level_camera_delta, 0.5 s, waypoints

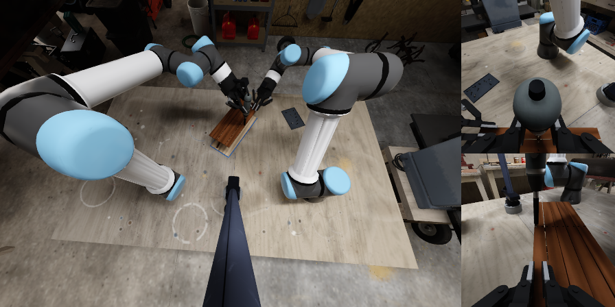R 143 693 562, -49 49 -72, -83 0 56, 10. L 66 563 458, 61 68 -40, -56 1 -83, 31. Camera 839, 0 93 37, 100 0 0

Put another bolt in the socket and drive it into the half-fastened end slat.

R510484514500500500501 L500493500500500500479
